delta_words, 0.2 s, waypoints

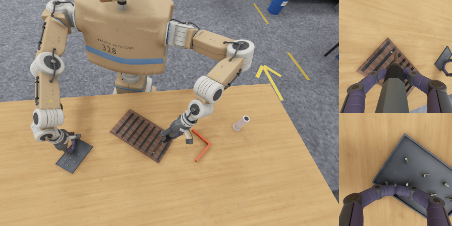R -371 875 275, 11 99 7, 12 6 -99, 0, tips 0 -7 130, 0 7 130. L 78 703 274, -39 91 -13, -86 -41 -28, 23, tips 0 19 145, 0 -21 146. Base. Camera 1637, 11 86 49, 99 -12 0

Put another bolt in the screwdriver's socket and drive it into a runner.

R down 1 away 1 tipaway 0t500503498i500494497 L up 1 close 15t500478491i500535482 B500500500
